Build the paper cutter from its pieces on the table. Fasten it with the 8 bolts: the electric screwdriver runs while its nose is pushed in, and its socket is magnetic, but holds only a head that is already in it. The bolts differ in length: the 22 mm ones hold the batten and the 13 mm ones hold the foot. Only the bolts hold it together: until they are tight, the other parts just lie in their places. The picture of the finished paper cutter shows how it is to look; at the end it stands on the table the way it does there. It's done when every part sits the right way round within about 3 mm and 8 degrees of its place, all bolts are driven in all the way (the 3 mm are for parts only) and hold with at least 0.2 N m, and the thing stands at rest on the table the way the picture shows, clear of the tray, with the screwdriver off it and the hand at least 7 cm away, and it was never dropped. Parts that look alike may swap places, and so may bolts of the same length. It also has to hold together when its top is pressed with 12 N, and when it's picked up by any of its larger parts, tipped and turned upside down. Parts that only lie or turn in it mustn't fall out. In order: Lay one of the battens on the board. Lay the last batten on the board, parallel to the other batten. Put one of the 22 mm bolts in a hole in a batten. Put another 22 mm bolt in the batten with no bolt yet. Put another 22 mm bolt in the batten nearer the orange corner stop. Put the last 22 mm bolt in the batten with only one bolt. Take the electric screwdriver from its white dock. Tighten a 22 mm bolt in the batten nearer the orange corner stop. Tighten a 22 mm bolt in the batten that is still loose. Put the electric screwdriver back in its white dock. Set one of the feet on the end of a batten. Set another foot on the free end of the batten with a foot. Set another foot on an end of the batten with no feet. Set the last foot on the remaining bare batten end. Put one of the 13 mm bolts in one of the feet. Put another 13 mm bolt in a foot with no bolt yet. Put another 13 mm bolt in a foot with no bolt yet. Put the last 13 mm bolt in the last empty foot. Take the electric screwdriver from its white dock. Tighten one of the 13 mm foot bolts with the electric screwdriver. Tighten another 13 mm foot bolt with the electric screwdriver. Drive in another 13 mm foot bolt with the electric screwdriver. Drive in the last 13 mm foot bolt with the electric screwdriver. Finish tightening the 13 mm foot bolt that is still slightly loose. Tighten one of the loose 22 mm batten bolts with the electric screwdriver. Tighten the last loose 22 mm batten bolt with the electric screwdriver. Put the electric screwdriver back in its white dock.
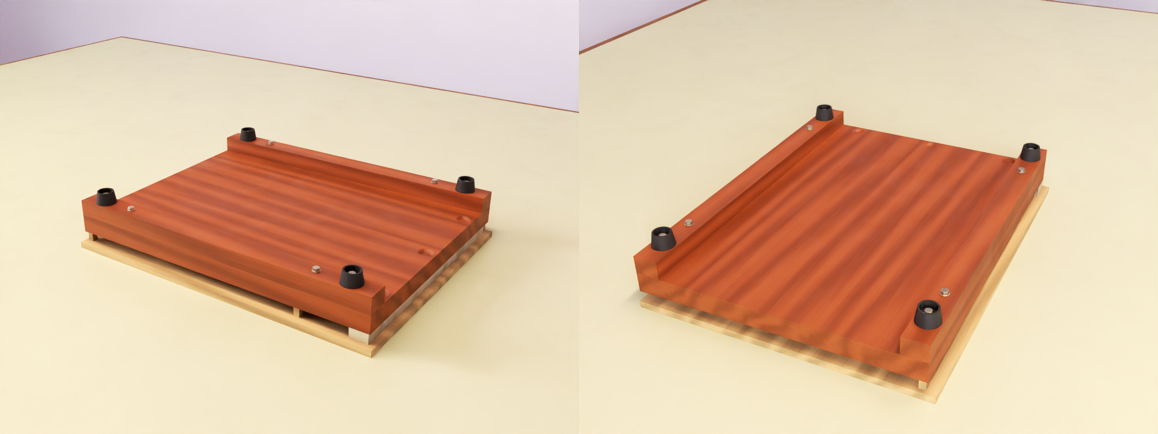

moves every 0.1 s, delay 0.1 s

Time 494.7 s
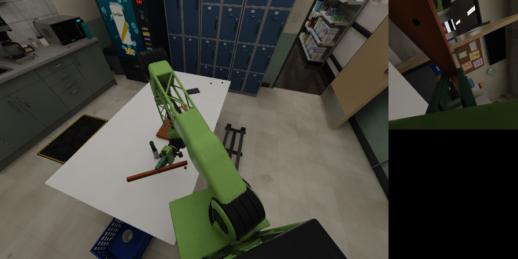C550 R451671323461481410495403523020e454575417 E481550

hold
hold
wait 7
R500500501
R499498506504505502500
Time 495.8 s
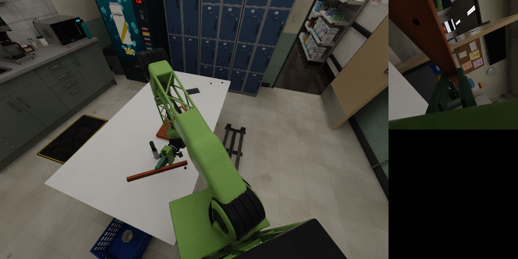C550 R451671324461482410495403522020e455575417 E481550

R497496514509511504500
R496494528517519506500
R494495543525526507500
R495499553532527506500
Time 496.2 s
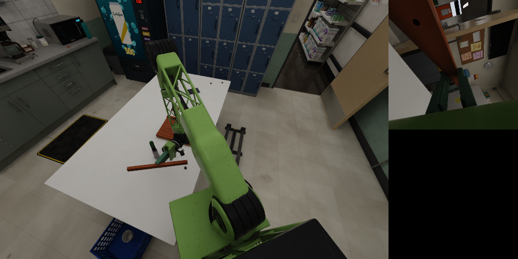C550 R448669339435502424507401491020e472561419 E481550

R495505558535526505500
R496509560535523502500
R499512560535520499500
R500517557534516496500
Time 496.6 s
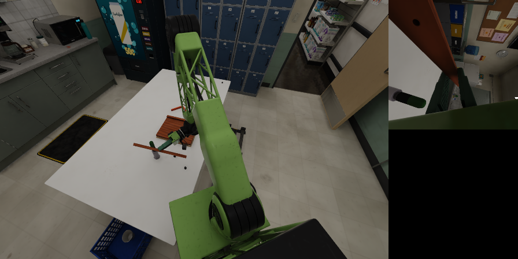C550 R447674365415533459498420440020e493541416 E481550

R501523555531513494500
R501527553529510492500
R502529551527508490500
R503532549524506489500
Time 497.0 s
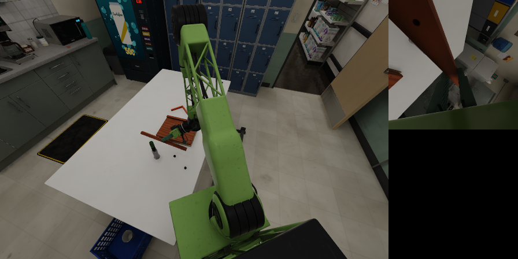C550 R448684385416552486482449416020e496537414 E481550

R503535547522504488500
R502538544520503487500
R501538540518502487500
R501539538515502487500
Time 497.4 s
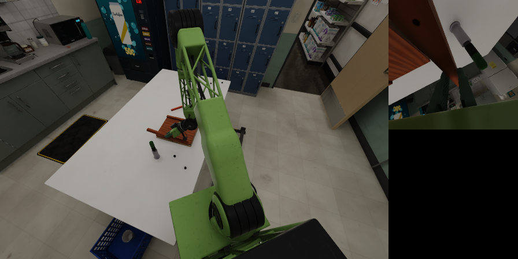C550 R450700405427568508472480406020e491543416 E481550

R502540536513501488500
R502537528510501490500
R502533518507501493500
R501525509504500496500
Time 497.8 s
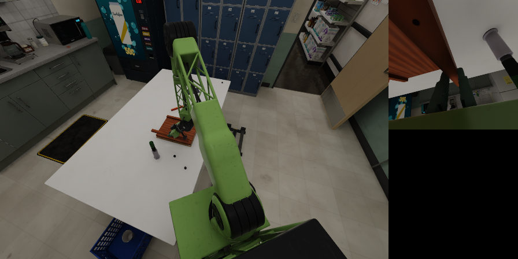C550 R451718418438576520469499405020e485554420 E481550

R501517503
R501509500
R501505500
R500503500
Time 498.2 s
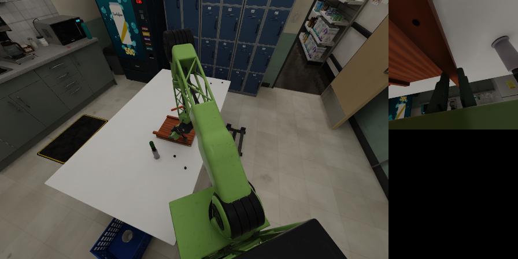C550 R451721418438576520469500405020e484559423 E481550

hold
hold
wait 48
R501502502
R501505505
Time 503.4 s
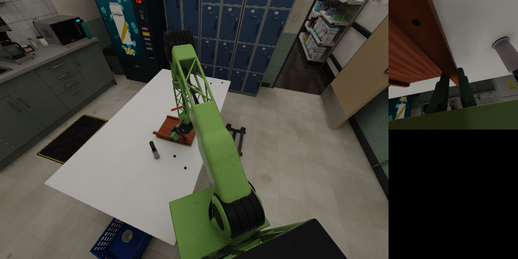C550 R452722419438576520469500405020e484559423 E481550

R503510509
R505515511500501500500
R506516511
R504513508
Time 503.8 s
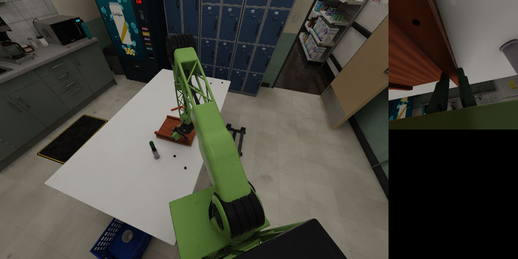C550 R453728423438576520469500405020e487565427 E481550

R502509504
R501507502
R500506501
R500504500
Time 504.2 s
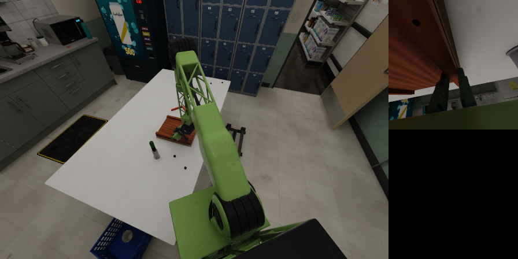C550 R454732424439576520468500405020e487569428 E481550

R500502500
R501501500
R501501501
hold
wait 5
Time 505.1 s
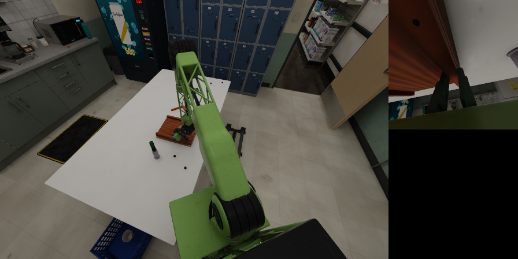C550 R454732424439576520469500405020e487569429 E481550

R500501501
R500502501500500499500
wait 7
R499502501
R499501500500500499500
hold
hold
hold
hold
R499501501
hold
R499501501500500499514
hold
hold
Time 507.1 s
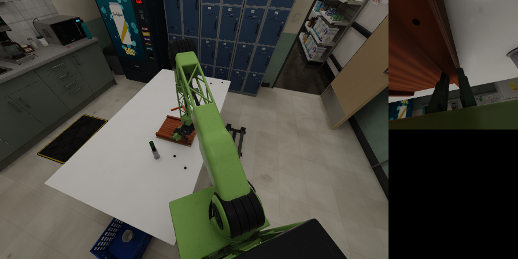C550 R454732424439577520469500405024e487569428 E481550

hold
hold
hold
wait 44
R500500500500500500466
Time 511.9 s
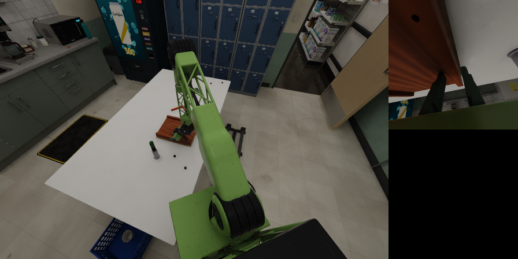C550 R454732424439577520469500405034e487569428 E481550

hold
hold
hold
hold
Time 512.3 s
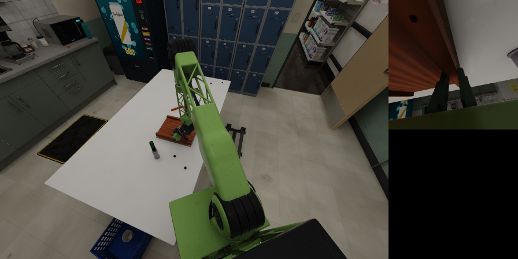C550 R453732424439577520469500405020e486569428 E481550

hold
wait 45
R501497500
R500493499
R499489496
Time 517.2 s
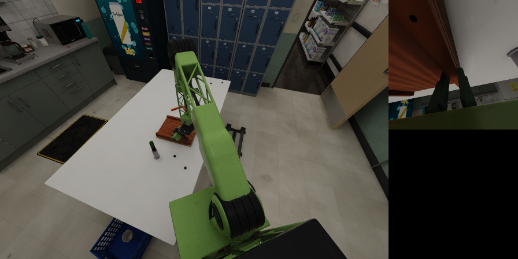C550 R453730424439577520469500405020e487567428 E481550

R496486494
R494483491501500500500
R494483489
R496486490501500500500
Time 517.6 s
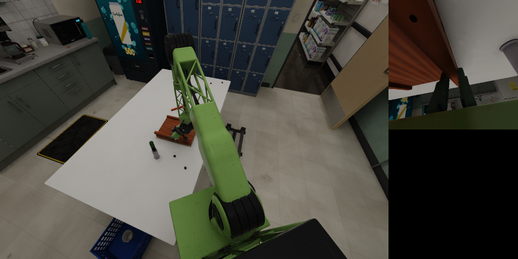C550 R451723420440577521469501405020e484561424 E481550

R498491494
hold
R500499500
hold
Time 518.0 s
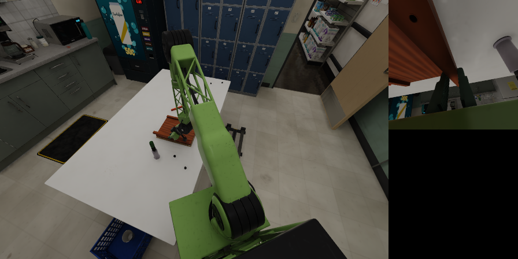C550 R451721419439577521469502405020e483558422 E481550

hold
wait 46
R500501500
R502505503
R504510507
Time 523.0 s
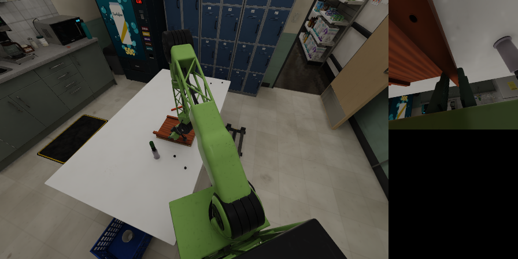C550 R451722419439577521469502405020e484560423 E481550

R504514510499500500500
R503517512
R503515510499500500500
R502510505
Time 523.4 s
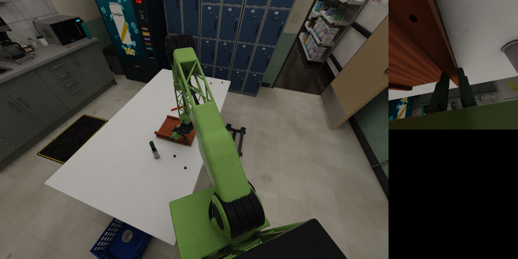C550 R453729424439577520469500405020e486566427 E481550

R501506502
R501506500
R501505499
R500503499
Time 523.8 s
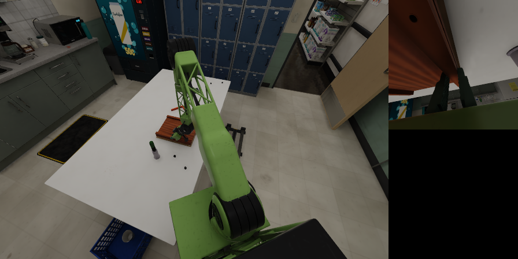C550 R453732424439577520469500405020e486569428 E481550

hold
R500501500
hold
hold
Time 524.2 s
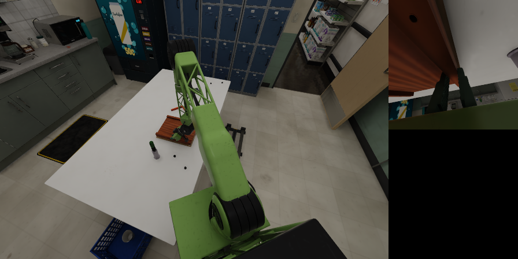C550 R453732424439577520469500405020e486569428 E481550

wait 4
R500501500500500500514
hold
hold
hold
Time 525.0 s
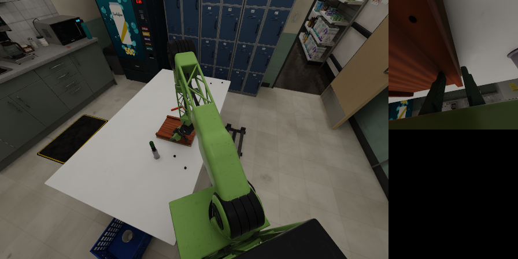C550 R453732424439577520469500405034e486569428 E481550

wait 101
R500497500
R500494500
R500488500
R500481501
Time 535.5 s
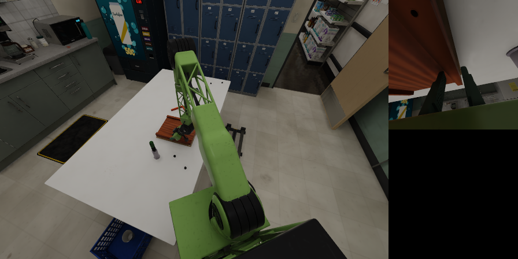C550 R453729424439577520469500405034e487566427 E481550

R500480501
R500485501
R500493501
R500497501
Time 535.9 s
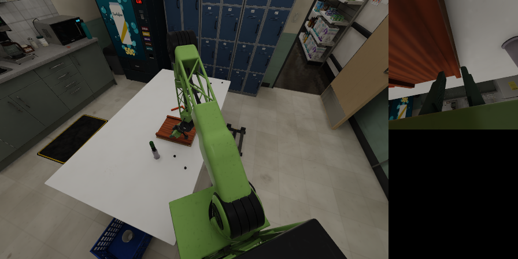C550 R453723424439577520469500405034e488559424 E481550

R500499500
hold
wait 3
B504497499
B511491498
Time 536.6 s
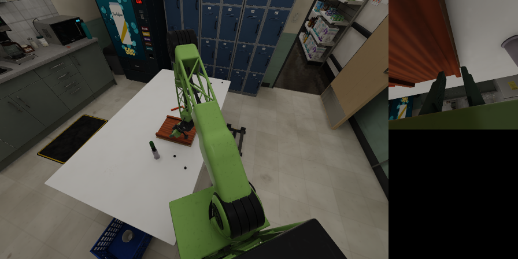C550 R453723425439577520469500405034e488559425 E481550

B520484497
B528478495
B534472494
B540468493
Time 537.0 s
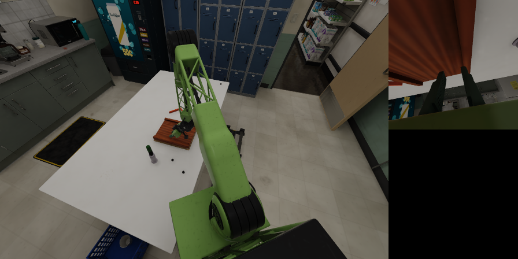C550 R453723425439577520469500405034e489559427 E481550

B545465492
B549463492
B551462492
B552460491
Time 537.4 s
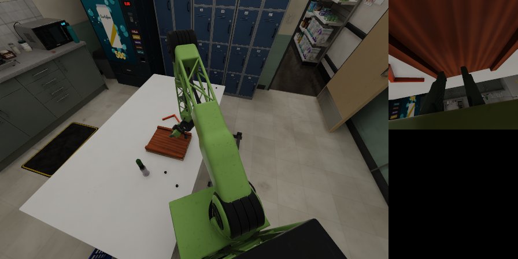C550 R453723425439577520469500405034e489559428 E481550

B552461491
B551463491
B548466492
B544469493
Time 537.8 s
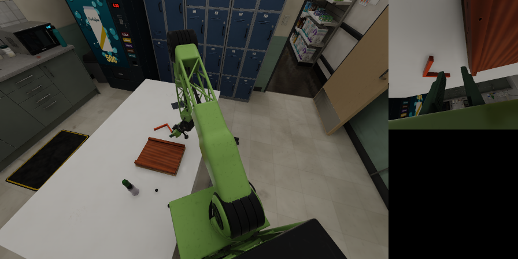C550 R453723424439577520469500405034e489559427 E481550

B538473494
B532478494
B525483495
B517489497
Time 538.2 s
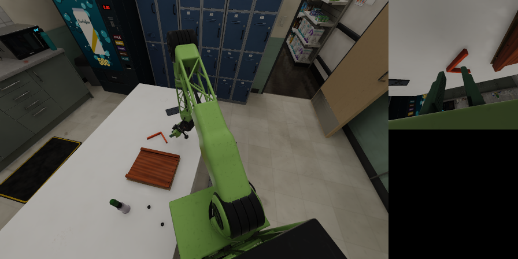C550 R453723424439577520469500405034e488559424 E481550

B508495499
hold
hold
hold
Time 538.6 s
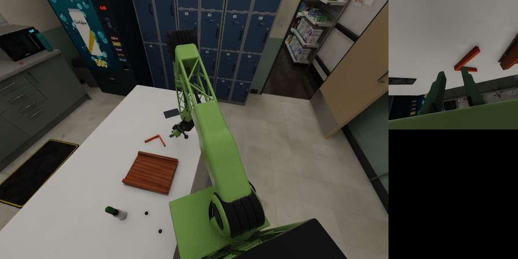C550 R453723425439577520469500405034e488559424 E481550

hold
hold
hold
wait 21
R500499503500500501500
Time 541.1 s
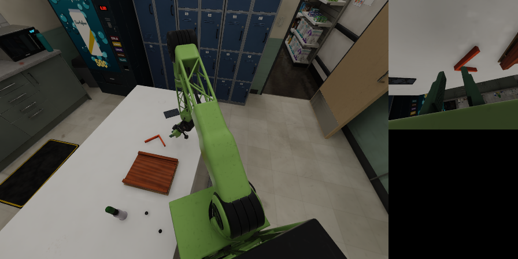C550 R453723425439577520469500405034e488559424 E481550

R499497510500500504500
R497494522501499507500
R496491535501497511500
R495489542501496514500
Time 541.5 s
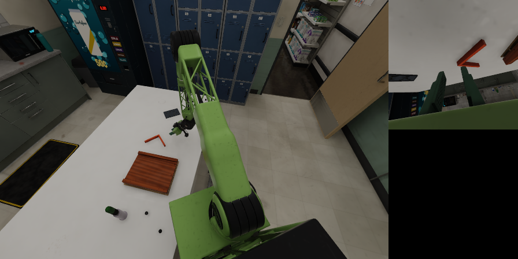C550 R452720434431570519471498404034e494560427 E481550

R494489546501495515500
R492491547501493515500
R493494548501491514500
R494496548501490512500
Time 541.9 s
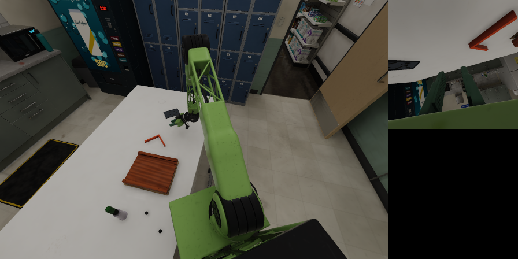C550 R449716455416553512482494402034e505568432 E481550

R495500547501489510500
R496503545501488508487
R498505541501487506500
R498505537501487504500
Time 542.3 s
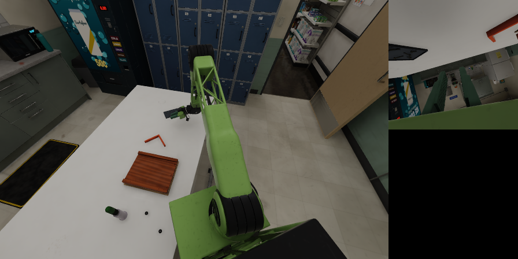C550 R448717474410543495502494400021e511581438 E481550

R499507535502488503500
R500510535502489501500
R499511535502489499500
R498511533503489498500
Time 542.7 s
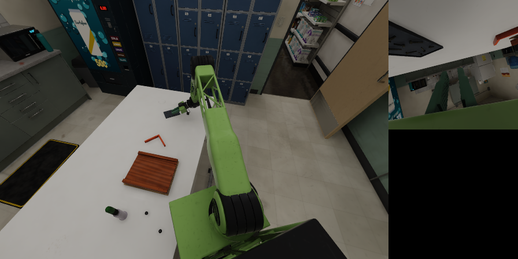C550 R447722492412542477524497403021e512596443 E481550

R497512531503489497500
R498513530503490496500
R499514528504491495500
R500515525504492495500
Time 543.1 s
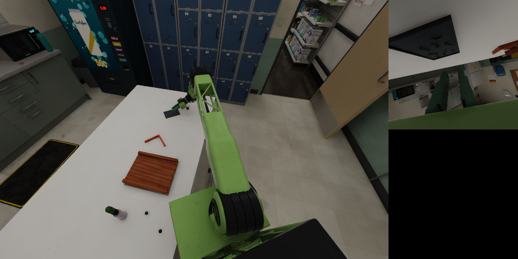C550 R447727505420550466539499408021e510612445 E481550

R500517520503494495500
R500518514502497496500
R500514507
R500511503501500500500
